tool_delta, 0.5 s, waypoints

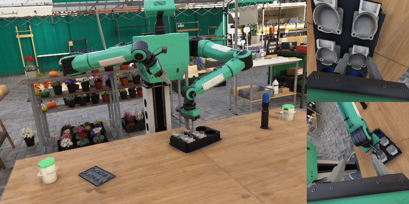R 47 228 1271, 55 71 45, 16 44 -89, 68. L 165 537 1322, 0 100 0, -55 0 83, 46. Base. Camera 600, -2 27 96, 100 7 0

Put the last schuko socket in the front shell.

R500500500 L502500501500500500515 B500500500
